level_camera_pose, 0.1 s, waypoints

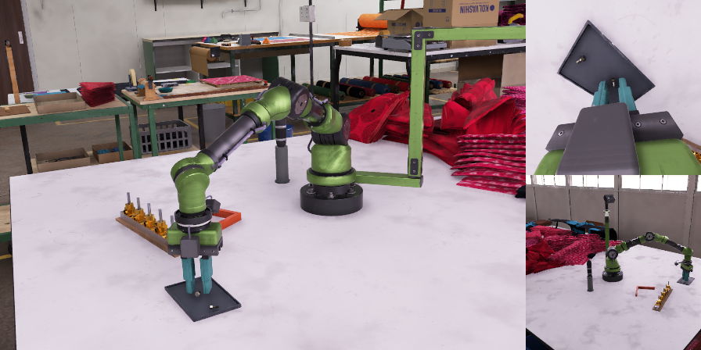R -146 518 1013, 0 100 1, -99 0 14, 22. Camera 540, -1 29 96, 100 4 0
R464629503500600501401500514022

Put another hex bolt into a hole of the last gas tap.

R463631503500600500401500514022
